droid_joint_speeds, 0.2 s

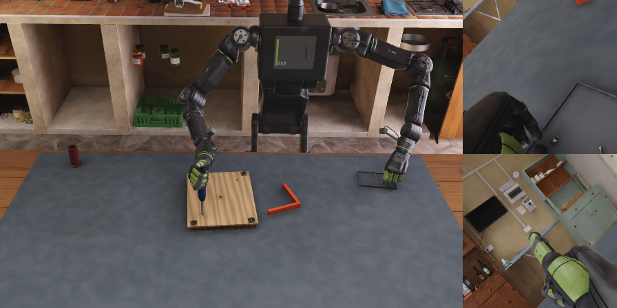R joints 31 40 -41 73 108 22 21, 680 -314 222, 82 56 -9, 57 -80 19, 0, tips 65 95 80, 22 42 66, 5 42 71, -12 39 72, -29 44 70. L joints 23 74 -60 92 102 -20 -38, 404 377 16, 0 -7 -100, -85 53 -4, 0, tips 17 -37 106, 18 -57 108, 6 -43 74, -10 -40 66, -22 -39 59. Torso joints 473. Base. Camera 1916 -252 1201, -82 0 -57, 0 100 1

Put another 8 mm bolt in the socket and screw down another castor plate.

[0.00, 0.03, 0.01, 0.05, 0.10, 0.00, -0.09, 1.00, 0.000, 0.000, 0.000, 0.000, 0.000, 0.000, 0.000, 0.000, 0.000, 0.000, 0.000, 0.000, 0.000, 0.000, 0.000, 0.00, 0.00, 0.00, 0.00, 0.00, 0.00, 0.00, 1.00, 0.000, 0.000, 0.000, 0.000, 0.000, 0.000, 0.000, 0.000, 0.000, 0.000, 0.000, 0.000, 0.000, 0.000, 0.000, 0.000, 0.000, 0.000, 0.00]
